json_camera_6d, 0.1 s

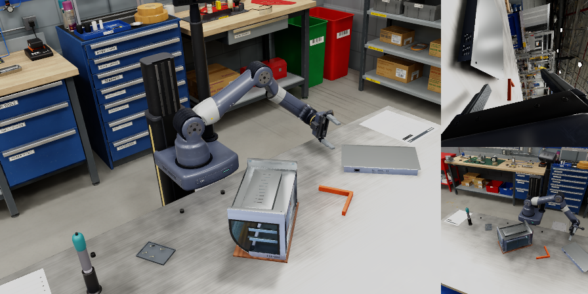R 492 -51 1997, 44 50 -74, 7 -85 -53, 110. Base. Camera 1088, -9 -86 -50
{"arm": {"position": [0.492, -0.051, 1.997], "rotation": [0.893, -0.183, 0.411, 0.071, -0.845, -0.530], "gripper": 0.110}, "base": [0.000, 0.000, 0.000]}

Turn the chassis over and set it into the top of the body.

{"arm": {"position": [0.500, -0.038, 2.003], "rotation": [0.888, -0.189, 0.419, 0.071, -0.844, -0.532], "gripper": 0.110}, "base": [0.000, 0.000, 0.000]}
